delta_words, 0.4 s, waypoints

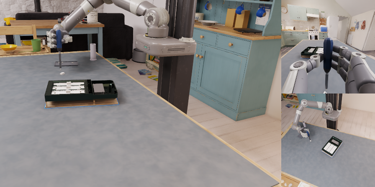R -444 294 1467, 24 2 -97, -97 0 -24, 21, tips 0 -24 176, 30 20 178, 0 20 178, -30 20 178. Base. Camera 490, 2 37 93, 100 -5 0

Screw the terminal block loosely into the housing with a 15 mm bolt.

R down 4 tipaway 0 close 14t500521492i500490496m500487495r500492498 B500500499
